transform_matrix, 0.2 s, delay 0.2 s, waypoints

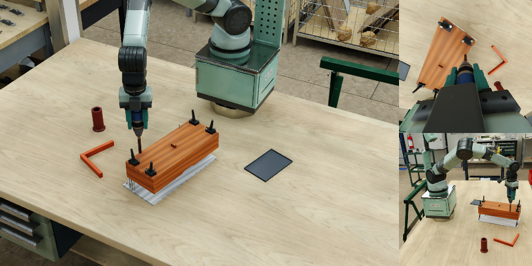R 547 -80 232, 2 1 -100, 50 -86 0, 37. Camera 1664 733 1239, -70 -38 -61, -47 88 0
matrix: 0.865 0.502 0.015 0.547 0.502 -0.865 0.009 -0.080 0.018 0.000 -1.000 0.232; gripper: 0.037

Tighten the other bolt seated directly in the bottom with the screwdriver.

matrix: 0.854 0.490 0.174 0.528 0.508 -0.858 -0.078 -0.070 0.111 0.155 -0.982 0.233; gripper: 0.027
